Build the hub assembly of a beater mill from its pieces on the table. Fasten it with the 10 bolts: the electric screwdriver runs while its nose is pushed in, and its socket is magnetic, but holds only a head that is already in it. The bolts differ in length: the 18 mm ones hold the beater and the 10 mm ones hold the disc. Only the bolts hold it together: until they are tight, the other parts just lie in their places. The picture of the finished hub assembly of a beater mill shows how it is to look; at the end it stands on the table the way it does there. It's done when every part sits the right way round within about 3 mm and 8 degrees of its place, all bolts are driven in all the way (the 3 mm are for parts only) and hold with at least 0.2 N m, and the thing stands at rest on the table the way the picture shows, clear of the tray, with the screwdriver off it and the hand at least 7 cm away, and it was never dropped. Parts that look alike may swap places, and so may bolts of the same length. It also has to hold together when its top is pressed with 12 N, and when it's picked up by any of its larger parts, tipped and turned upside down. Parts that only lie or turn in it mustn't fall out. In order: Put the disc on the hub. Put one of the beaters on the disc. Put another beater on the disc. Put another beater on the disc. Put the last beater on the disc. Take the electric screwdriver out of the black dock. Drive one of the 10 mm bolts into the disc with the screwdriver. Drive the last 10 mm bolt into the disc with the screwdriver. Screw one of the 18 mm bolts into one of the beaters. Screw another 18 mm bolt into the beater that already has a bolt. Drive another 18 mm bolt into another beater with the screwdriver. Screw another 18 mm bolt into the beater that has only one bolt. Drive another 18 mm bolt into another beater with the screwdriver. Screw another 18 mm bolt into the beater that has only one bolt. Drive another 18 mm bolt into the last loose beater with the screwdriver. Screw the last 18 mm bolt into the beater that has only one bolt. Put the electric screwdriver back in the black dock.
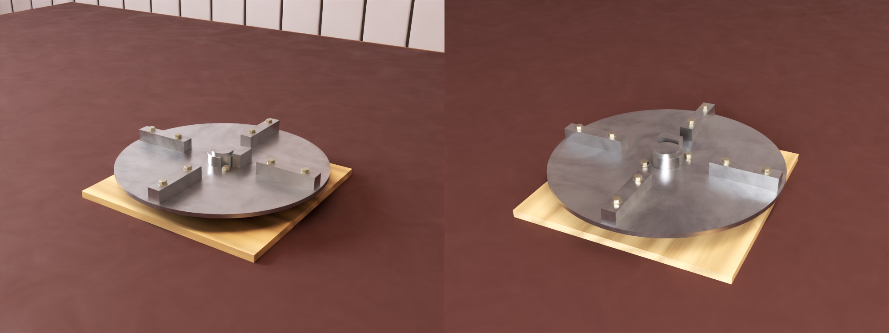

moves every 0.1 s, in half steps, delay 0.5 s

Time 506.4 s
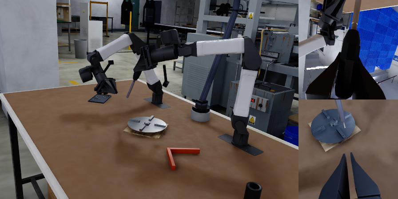C519 R462604574547561436424491435010 L488565552412531535463501407028

R438534612545554501500 L488504480
R443528615542556502496 L487506486
R448524619542556502500 L492500489
R456520621542556502500 L490488493
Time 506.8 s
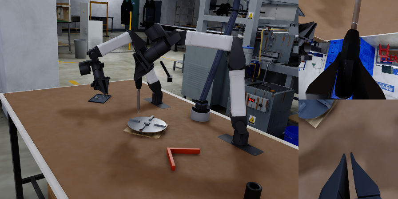C519 R450611591529580447409506459010 L490575542425564515481501402028

R461520624539556503500
R467520625538556505500
R475518627538558505500
R483518625537556504500
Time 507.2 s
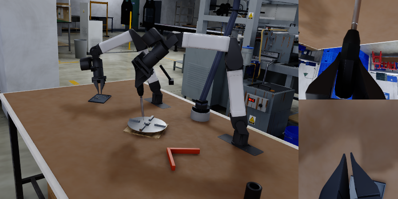C519 R439617609515591462401513492008 L490581538428568513483501401028

R489532614532550504500
R491550597525542500500
R496552566516528500500
R500544538
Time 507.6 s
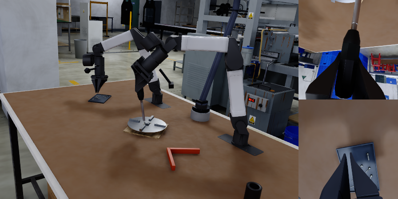C519 R433621630505598481404510527008 L490584538429569512483500401028

R504536518
R505526507502504496500
hold
hold
